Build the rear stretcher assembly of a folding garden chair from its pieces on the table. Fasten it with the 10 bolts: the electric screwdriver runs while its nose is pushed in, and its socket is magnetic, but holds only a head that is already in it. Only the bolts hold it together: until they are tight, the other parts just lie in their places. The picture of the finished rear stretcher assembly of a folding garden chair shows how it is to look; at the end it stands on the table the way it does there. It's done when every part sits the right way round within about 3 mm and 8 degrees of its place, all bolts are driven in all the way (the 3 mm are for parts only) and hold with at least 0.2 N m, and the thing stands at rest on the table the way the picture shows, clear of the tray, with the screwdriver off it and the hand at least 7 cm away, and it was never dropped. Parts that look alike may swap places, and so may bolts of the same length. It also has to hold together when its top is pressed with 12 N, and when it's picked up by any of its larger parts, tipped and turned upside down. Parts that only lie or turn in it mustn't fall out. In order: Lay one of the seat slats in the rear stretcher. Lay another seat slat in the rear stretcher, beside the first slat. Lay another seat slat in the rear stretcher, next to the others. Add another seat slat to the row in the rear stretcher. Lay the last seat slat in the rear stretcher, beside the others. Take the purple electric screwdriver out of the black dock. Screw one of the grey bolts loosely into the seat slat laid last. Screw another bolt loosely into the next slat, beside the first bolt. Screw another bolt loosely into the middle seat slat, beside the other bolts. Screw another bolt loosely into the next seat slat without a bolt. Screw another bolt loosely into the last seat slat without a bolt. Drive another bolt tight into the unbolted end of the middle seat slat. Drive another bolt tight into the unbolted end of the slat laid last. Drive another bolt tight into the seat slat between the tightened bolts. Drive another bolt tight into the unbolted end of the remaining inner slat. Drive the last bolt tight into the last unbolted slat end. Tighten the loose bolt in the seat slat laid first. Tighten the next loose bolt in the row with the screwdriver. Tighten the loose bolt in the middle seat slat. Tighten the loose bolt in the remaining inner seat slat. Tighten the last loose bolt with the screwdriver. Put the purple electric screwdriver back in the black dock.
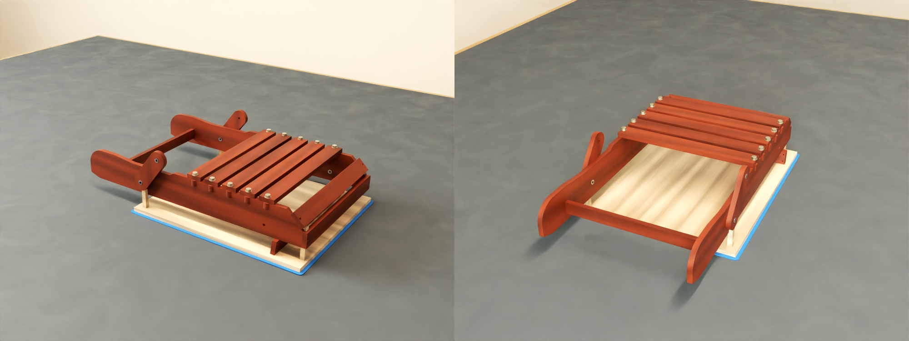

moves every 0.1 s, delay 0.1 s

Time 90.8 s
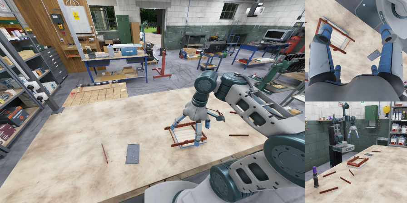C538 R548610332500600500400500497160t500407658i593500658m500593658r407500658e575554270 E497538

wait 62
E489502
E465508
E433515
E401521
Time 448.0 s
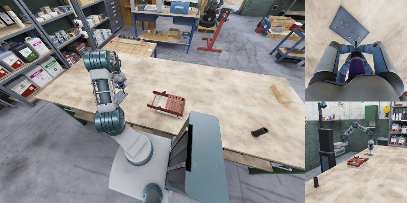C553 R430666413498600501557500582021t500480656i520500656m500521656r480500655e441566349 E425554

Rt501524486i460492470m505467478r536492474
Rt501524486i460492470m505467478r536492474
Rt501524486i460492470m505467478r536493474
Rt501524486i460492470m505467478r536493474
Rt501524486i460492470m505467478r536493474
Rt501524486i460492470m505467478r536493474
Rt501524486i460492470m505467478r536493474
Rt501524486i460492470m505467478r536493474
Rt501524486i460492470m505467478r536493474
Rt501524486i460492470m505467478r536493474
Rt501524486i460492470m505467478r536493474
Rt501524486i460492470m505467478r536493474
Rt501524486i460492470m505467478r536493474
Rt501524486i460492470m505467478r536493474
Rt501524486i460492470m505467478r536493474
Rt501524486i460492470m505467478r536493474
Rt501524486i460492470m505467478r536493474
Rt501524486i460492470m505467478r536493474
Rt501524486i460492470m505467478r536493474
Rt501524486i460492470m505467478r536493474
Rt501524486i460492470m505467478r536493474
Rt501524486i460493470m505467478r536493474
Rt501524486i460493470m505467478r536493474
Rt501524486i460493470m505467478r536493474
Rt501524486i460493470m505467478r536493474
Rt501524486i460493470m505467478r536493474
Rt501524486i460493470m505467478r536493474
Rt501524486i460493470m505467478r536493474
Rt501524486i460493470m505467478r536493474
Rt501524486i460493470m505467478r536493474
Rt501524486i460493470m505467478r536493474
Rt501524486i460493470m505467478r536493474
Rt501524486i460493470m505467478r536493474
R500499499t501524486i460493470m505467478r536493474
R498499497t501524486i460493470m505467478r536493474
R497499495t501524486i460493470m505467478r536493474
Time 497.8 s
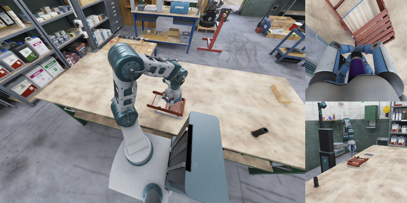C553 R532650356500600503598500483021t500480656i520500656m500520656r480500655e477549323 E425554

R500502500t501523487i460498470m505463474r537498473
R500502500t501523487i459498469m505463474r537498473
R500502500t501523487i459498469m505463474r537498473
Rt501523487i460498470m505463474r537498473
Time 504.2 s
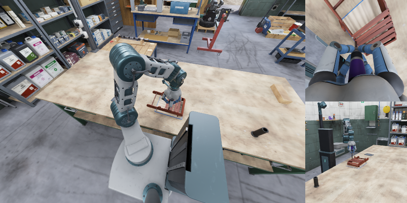C553 R531652357500600503598500483021t500481656i520500656m500520656r480500655e478550324 E425554

R500499500t501522488i460499470m505463474r537499473
Rt501522488i460499470m505463474r537499473
Rt501522487i460499469m505463473
Rt501522487i459499469m505463474r537499473
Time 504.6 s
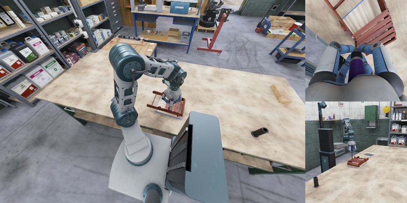C553 R531652357500600503598500483021t500481656i520500656m500520656r480500655e477550324 E425554

Rt501522487i460499469m505463474r537499473
Rt501522488i460499470m505463474r537499473
Rt501522488i460499470m505463474r537499473
Rt501522487i460499469m505463473
Rt501522487i459499469m505463473r537499473
Rt501522487i459499469m505463473
Rt501522488i460499470m505463474r537499473
Rt501522488i460499470m505463474r537499473
Rt501522488i460499470m505463474
Rt501522487i459499469m505463473
Rt501522487i459499469m505463473
Rt501522487i460499469m505463473
Rt501522488i460499470m505463474
Rt501522488i460499470m505463474
Rt501522487i459499469m505463473
Rt501522487i459499469m505463473
Rt501522487i460499469m505463473
Rt501522488i460499470m505463474
Rt501522488i460499470m505463474
Rt501522487i459499469m505463473
Rt501522488i459499469m505463474
Rt501522487i460499469m505463473
Rt501522488i460499470m505463474
Rt501522488i460499470m505463474
Rt501522487i459499469m505463473
Rt501522488i459499469m505463474
Rt501522487i460499469m505463473
Rt501522488i460499470m505463474
Rt501522488m505463474
Rt501522488i459499469m505463474
Rt501522488i459499469m505463474
Rt501522487i460499469m505463473
Rt501522488i460499470m505463474
Rt501522487i460499469m505463473
Rt501522488i459499469m505463474
Rt501522488i459499469m505463474
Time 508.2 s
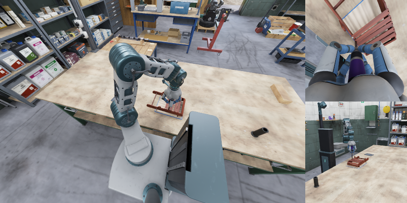C553 R531652357500600503598500483021t500480656i520500656m500520655r480500655e477550324 E425554

Rt501522487i460499469m505463473
Rt501522488m505463474
Rt501522487i460499469m505463473
Rt501522487m505463473
Rt501522487m505463473
Rt501522487m505463473
Rt501522488m505463474
Rt501522488m505463474
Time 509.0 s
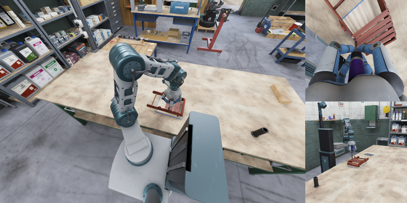C553 R531652357500600503598500483021t500480656i520500656m500520655r480500655e477550324 E425554

Rt501522488m505462474
Rt501522488m505462474
Rt501522487m505462473
Rt501522487m505463473
Rt501522487m505463473
Rt501522488m505463474
Rt501522488m505463474
Rt501522488m505462474
Rt501522487m505462473
Rt501522487m505462473
Rt501522487m505463473
Rt501522488m505463474
Rt501522488m505462474
Rt501522488m505462474
Rt501522487m505462473
Rt501522487i459500469m505462473
Rt501522487m505462473
Rt501522487m505462473
Rt501522488i460500470m505462474
Rt501522488m505462474
Rt501522487i460500469m505462473
Rt501522488i459500469m505462474
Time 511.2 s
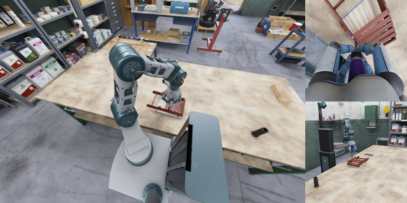C553 R531652357500600503598500483021t500480656i520500656m500520656r480500655e477550324 E425554

Rt501522488m505462474
Rt501522488m505462473
Rt501522487i460500469m505462473
R500499500t501522487m505462473
R500497500t501522487m505462473
R500495500t501522488i459500469m505462473
R500493500t501522487m505462473
R500490500t501522488m505462473
